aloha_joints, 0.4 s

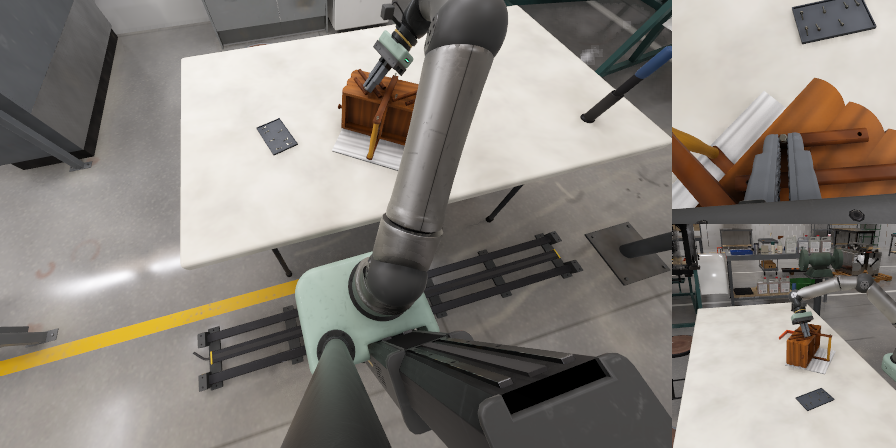R joints 30 42 5 69 29 94 53, 582 -140 173, -11 64 -76, 99 15 -2, 6. Torso joints 388. Base. Camera -11 134 616, 39 -11 -91, -28 -96 0
[0.516, 0.738, 0.092, 1.199, 0.506, 1.643, 0.923, 0.05, 0.388, 0.000, 0.000, 0.000]

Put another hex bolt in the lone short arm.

[0.516, 0.737, 0.092, 1.199, 0.505, 1.643, 0.923, 0.19, 0.388, 0.000, 0.000, 0.000]
